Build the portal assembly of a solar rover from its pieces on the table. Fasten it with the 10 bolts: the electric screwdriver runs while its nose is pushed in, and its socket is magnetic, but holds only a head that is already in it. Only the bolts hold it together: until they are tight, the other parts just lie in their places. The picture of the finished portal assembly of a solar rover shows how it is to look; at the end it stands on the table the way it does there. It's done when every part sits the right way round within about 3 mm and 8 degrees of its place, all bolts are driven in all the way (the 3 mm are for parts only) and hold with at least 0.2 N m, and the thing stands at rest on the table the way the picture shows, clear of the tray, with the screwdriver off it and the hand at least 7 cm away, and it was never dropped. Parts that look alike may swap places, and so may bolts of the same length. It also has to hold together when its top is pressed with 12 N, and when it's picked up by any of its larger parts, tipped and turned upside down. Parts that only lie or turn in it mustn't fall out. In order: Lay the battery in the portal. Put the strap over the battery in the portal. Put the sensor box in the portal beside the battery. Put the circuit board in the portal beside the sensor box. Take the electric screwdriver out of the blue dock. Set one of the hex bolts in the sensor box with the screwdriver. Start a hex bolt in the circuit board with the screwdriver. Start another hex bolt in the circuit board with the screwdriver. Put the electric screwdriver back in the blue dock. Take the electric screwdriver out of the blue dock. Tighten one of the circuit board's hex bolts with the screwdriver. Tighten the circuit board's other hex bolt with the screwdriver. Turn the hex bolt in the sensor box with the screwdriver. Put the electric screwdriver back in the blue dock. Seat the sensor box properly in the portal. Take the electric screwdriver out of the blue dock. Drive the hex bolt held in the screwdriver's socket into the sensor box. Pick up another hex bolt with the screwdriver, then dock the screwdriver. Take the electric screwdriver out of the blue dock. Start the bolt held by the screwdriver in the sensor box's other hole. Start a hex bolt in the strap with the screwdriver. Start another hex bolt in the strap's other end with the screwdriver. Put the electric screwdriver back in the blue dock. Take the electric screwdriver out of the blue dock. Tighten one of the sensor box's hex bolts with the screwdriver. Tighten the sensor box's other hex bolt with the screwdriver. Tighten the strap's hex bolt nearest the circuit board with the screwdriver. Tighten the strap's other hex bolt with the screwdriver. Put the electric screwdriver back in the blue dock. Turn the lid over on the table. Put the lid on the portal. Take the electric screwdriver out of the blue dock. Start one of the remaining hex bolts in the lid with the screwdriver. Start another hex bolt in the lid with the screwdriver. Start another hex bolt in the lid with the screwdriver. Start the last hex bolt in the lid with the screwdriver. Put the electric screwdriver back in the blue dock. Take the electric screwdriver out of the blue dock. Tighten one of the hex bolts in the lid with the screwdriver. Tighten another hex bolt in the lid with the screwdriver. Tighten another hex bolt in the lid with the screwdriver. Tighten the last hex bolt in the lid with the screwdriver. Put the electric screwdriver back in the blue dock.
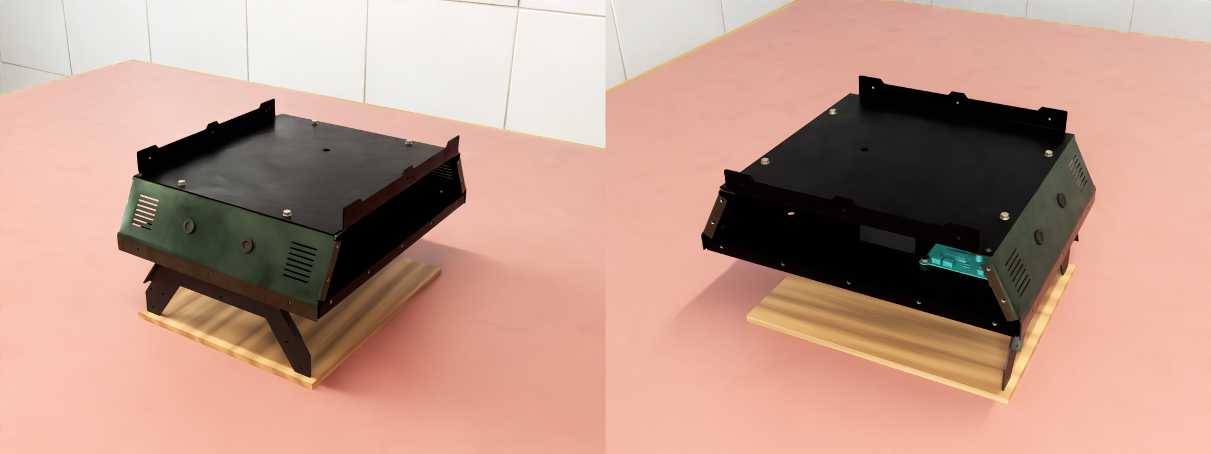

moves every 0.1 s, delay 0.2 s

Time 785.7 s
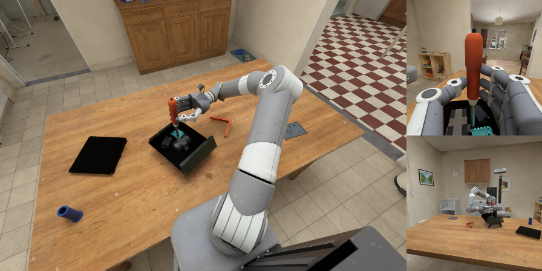C553 R472636382424497435435504576023t500474675i530520678m500520678r470521678e559580354

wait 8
Ri500488495m500487495
hold
hold
hold
Ri500488496
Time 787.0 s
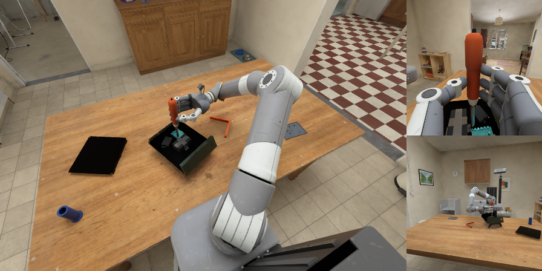C553 R472636382424497435435504576023t500474675i530520678m500520678r470521678e559580354

hold
hold
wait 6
R500502500
R500504500
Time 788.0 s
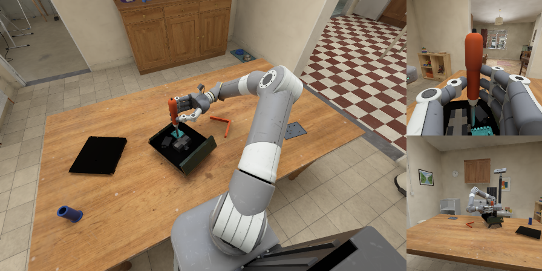C553 R472636382424497435435504576023t500474675i530520678m500520678r470521678e559580354

R500505500500500499500
R501505499
hold
hold
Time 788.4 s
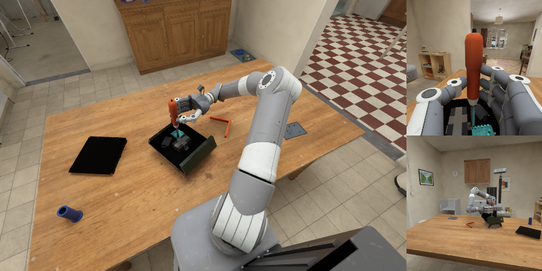C553 R472638382424497435435505576023t500474675i530520678m500520678r470521678e559581355

R500499500
hold
hold
hold
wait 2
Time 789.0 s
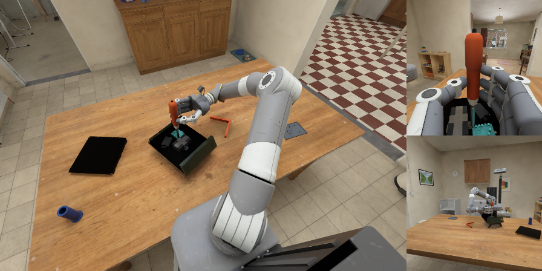C553 R472639382424497435435505576023t500474675i530520678m500520678r470521678e559581355

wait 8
Rr500487495
hold
hold
hold
hold
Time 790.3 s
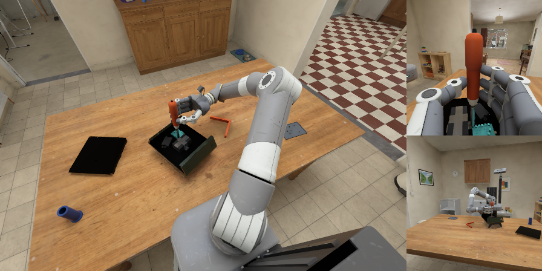C553 R472639382424497435435505576023t500474675i530520678m500520678r470521677e559581355

hold
hold
hold
hold
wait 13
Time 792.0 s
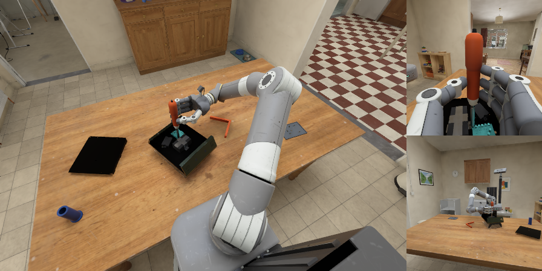C553 R472639382424497435435505576023t500474675i530520678m500520678r470521677e559581355

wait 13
R500500501
hold
hold
R501499500
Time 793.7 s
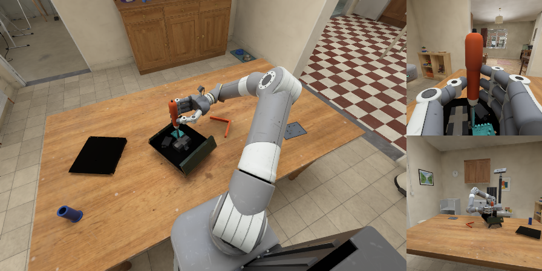C553 R472639382424497435435505576023t500474675i530520678m500520678r470521677e559581355

hold
hold
hold
hold
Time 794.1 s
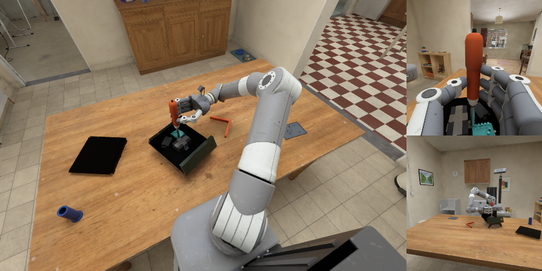C553 R473639382424497435435505576023t500474675i530520678m500520678r470521677e559581355

hold
Rr500488496
hold
R499500500
R498502499
R497504498
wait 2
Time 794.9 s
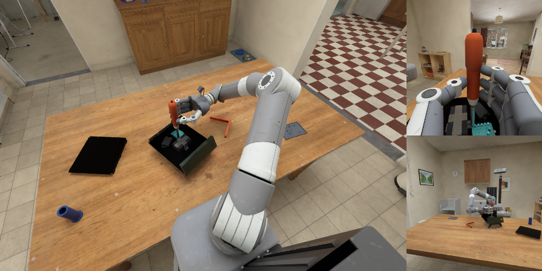C553 R472640382424498435435505576023t500474675i530520678m500520678r470521678e559582355

hold
R501500500
hold
hold
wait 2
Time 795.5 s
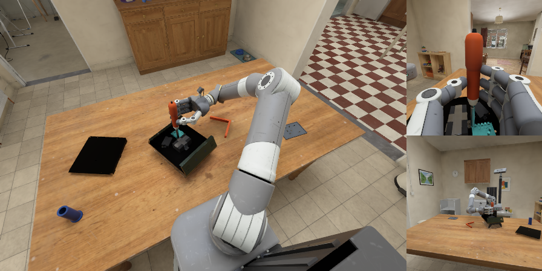C553 R472640382424497435435505576023t500474675i530520678m500520678r470521678e559582356

hold
hold
hold
hold
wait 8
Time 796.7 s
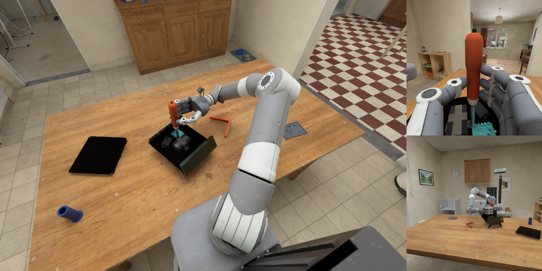C553 R472640382424497435435505576023t500474675i530520678m500520678r470521678e559582356

hold
hold
hold
hold
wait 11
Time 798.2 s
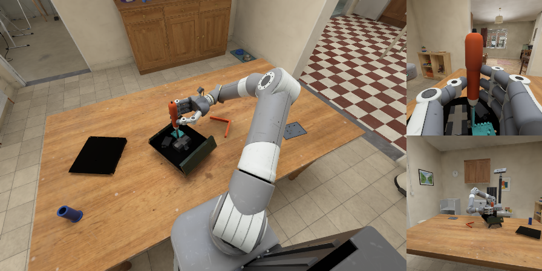C553 R472640382424497435435505576023t500474675i530520678m500520678r470521678e559582356

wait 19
R500500500
R500501500
R500502500
R500503500
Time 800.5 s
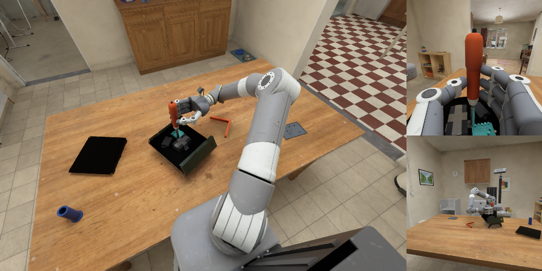C553 R472641382424497435435505576023t500474675i530520678m500520678r470521678e559582356

R500503500
R500502500
hold
R500502499
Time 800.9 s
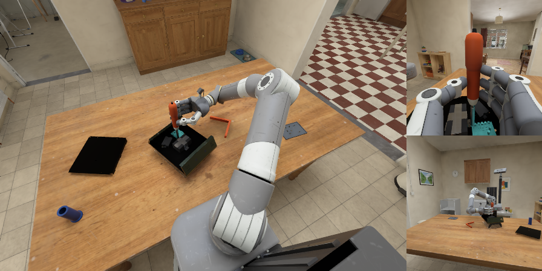C553 R472642382424497435435505576023t500474675i530520678m500520678r470521678e559583356

hold
R501502500
hold
hold
Ri500489496
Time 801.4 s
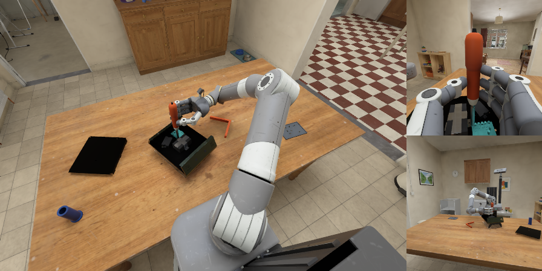C553 R472642382424497435435505576023t500474675i530520678m500520678r470521678e559583356

hold
hold
hold
hold
hold
hold
hold
hold
hold
hold
hold
hold
hold
hold
hold
Rr500487495
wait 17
Rm500486495
hold
hold
hold
hold
hold
hold
hold
hold
hold
R500500499
R500497499
R500494499
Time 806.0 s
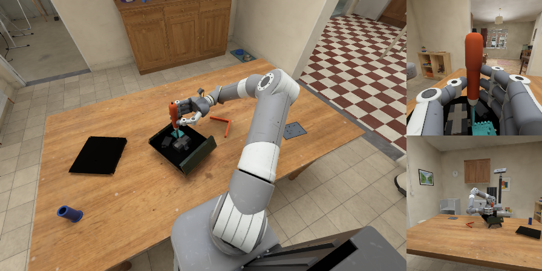C553 R472642382424497435435505576023t500474675i530520678m500520678r470521678e559583356

R501490500
R501488500
R501488500
R500490500
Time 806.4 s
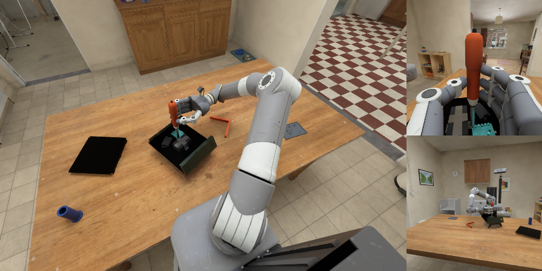C553 R472639382424498435435505576023t500474675i530520678m500520678r470521677e559581355

hold
R499498499
hold
R500499500
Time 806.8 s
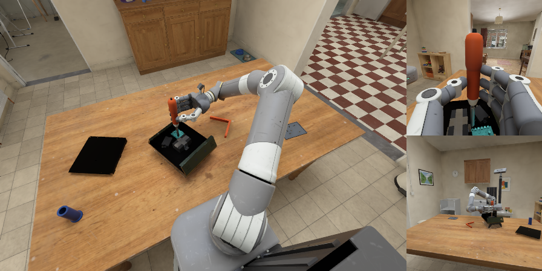C553 R472636382424498435435505576023t500474675i530520678m500520678r470521677e559579354

hold
hold
hold
hold
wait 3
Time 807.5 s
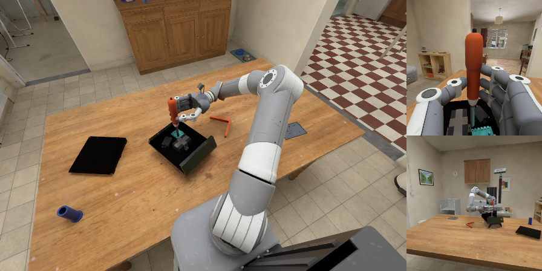C553 R472636382424497435435505576023t500474675i530520678m500520678r470521677e559579354

hold
hold
hold
hold
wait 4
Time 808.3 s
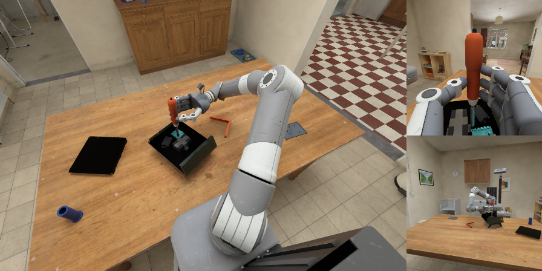C553 R472636382424497435435505576023t500474675i530520678m500520678r470521677e559579354

hold
hold
hold
hold
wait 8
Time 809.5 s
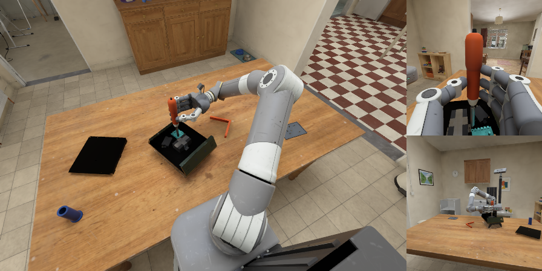C553 R472636382424497435435505576023t500474675i530520678m500520678r470521677e559579354

hold
hold
Rr500488496
hold
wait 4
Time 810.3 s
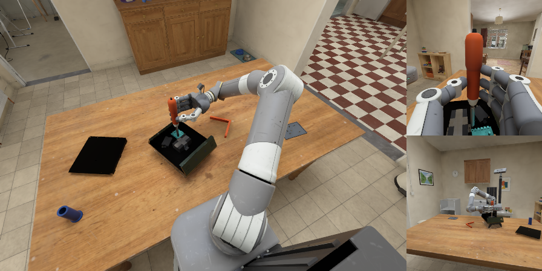C553 R472636382424497435435505576023t500474675i530520678m500520678r470521677e559579354

hold
hold
hold
hold
hold
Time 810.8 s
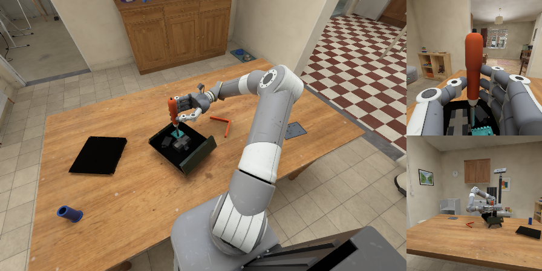C553 R472636382424497435435505576023t500474675i530520678m500520678r470521677e559579354

hold
hold
hold
Ri500489497
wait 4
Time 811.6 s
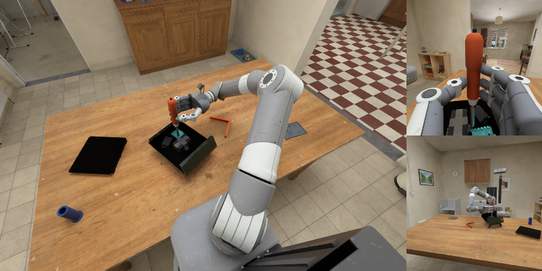C553 R472636382424497435435505576023t500474675i530520678m500520678r470521677e559579354

hold
hold
hold
hold
hold
Ri500488496
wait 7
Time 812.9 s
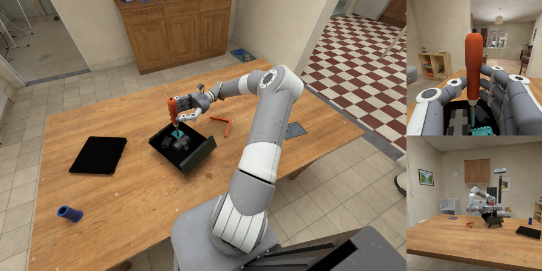C553 R472636382424497435435505576023t500474675i530520678m500520678r470521677e559579354

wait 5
R501502500
R501505500500500501500
R501506500
R500506500
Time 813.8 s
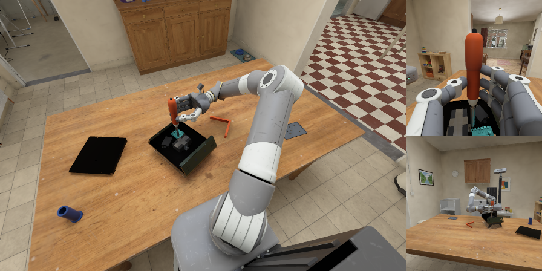C553 R472636382424498435435505576023t500474675i530520678m500520678r470521677e559579354

R500504500
hold
hold
hold
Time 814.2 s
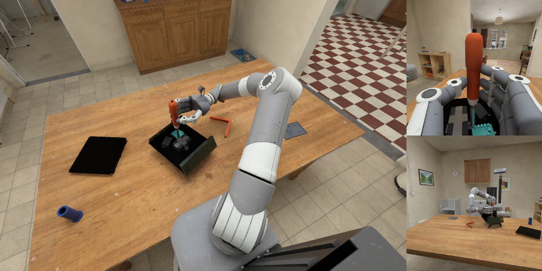C553 R472639382424497435435504576023t500474675i530520678m500520678r470521677e559582355

hold
hold
hold
hold
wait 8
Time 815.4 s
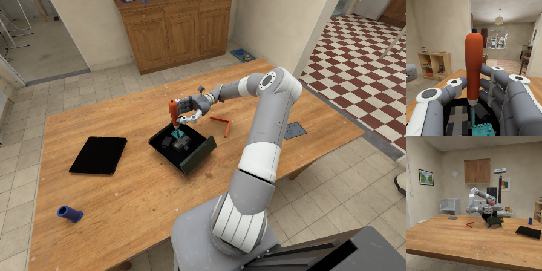C553 R473639382424497435435504576023t500474675i530520678m500520678r470521677e559582355

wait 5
Ri500488495
hold
hold
Ri500488496
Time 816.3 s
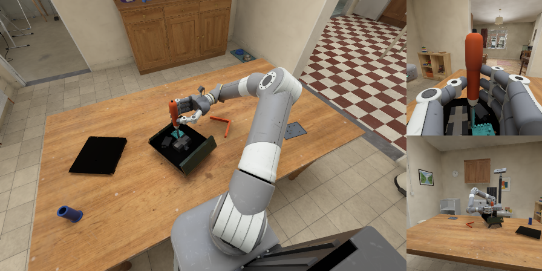C553 R473639382424497435435504576023t500474675i530520678m500520678r470521677e559582355

hold
hold
hold
hold
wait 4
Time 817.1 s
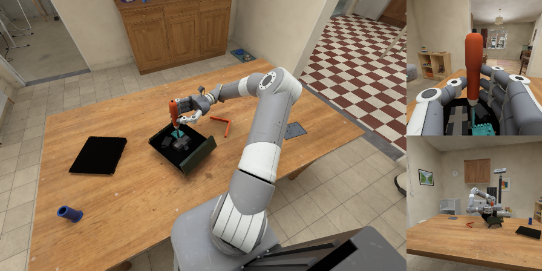C553 R473639382424497435435504576023t500474675i530520678m500520678r470521677e559582355

hold
hold
hold
hold
hold
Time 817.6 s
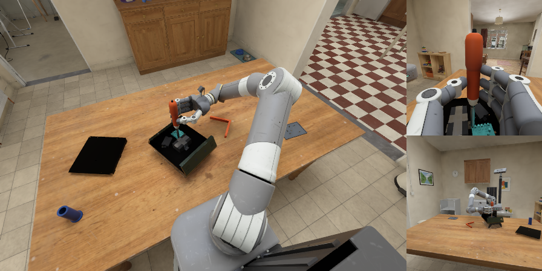C553 R473639382424497435435504576023t500474675i530520678m500520678r470521677e559582355

hold
hold
hold
hold
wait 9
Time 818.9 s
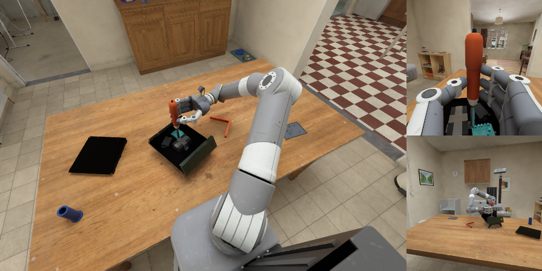C553 R473639382424497435435504576023t500474675i530520678m500520678r470521677e559582355

R500500499
R498502499
R497504499
R498503499
hold
R500501500
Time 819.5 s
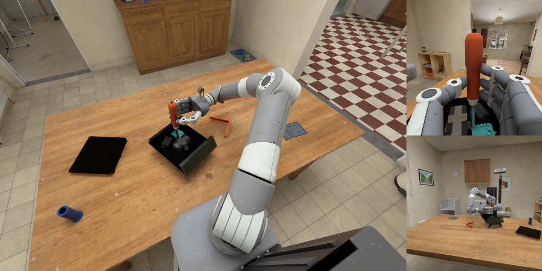C553 R472640382424497435435504576023t500474675i530520678m500520678r470521677e559582355

hold
R501501500
hold
hold
hold
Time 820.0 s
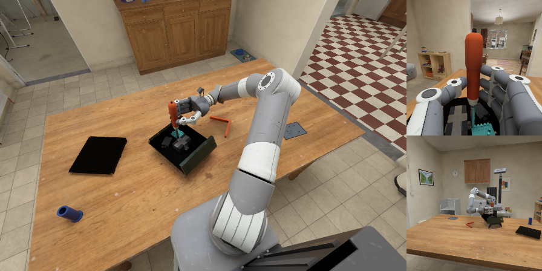C553 R472640382424497435435504576023t500474675i530520678m500520678r470521678e559582356

hold
hold
R500501499
R501502499
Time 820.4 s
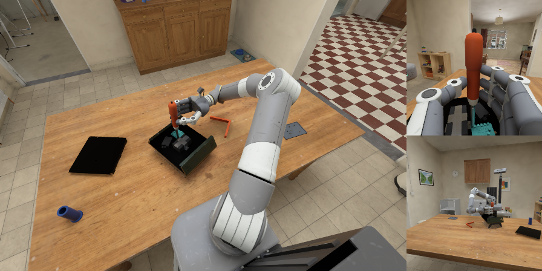C553 R472640382424497435435504576023t500474675i530520678m500520678r470521678e559582356

hold
R500501500
hold
hold
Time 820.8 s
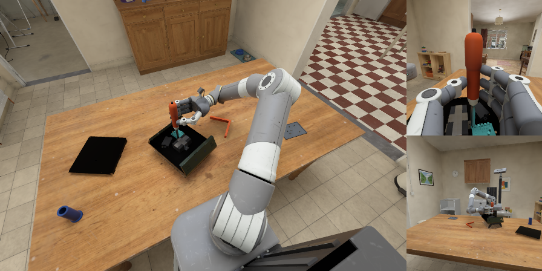C553 R472641382424497435435504576023t500474675i530520678m500520678r470521678e559583356

hold
hold
hold
R500500500
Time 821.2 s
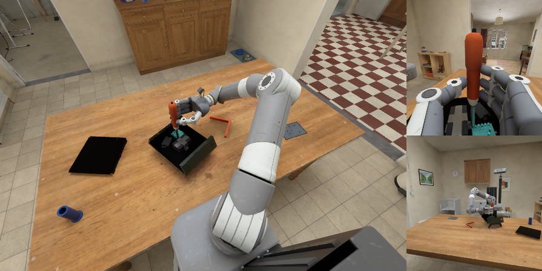C553 R472640382424497435435504576023t500474675i530520678m500520678r470521678e559582356

R501498500
R501495501
R501495501
R501496501
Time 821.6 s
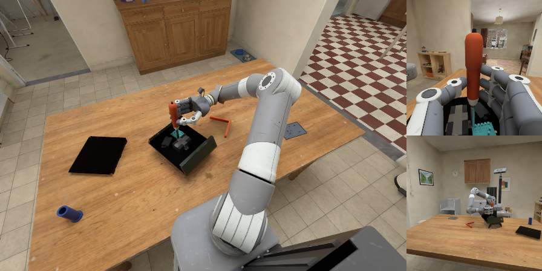C553 R472640382424497435435504576023t500474675i530520678m500520678r470521678e559582355

hold
hold
hold
hold
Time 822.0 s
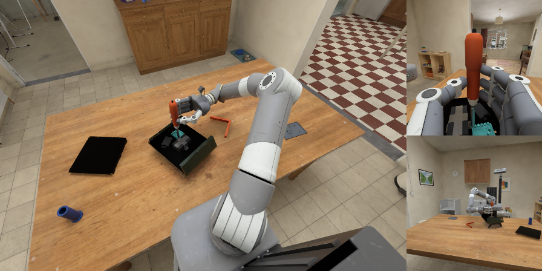C553 R473639382424497435435504576023t500474675i530520678m500520678r470521678e559582355

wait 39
Rr500488496
hold
hold
hold
hold
R499501499
R499503498
R499503498
hold
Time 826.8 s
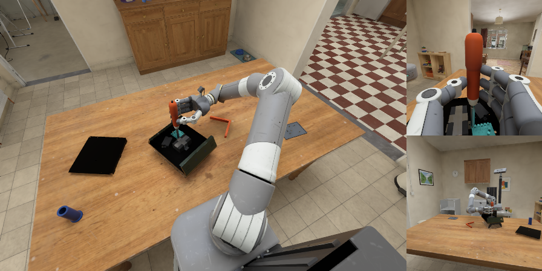C553 R472640382424497435435504576023t500474675i530520678m500520678r470521678e559582355

R500500499
R500501500
hold
hold
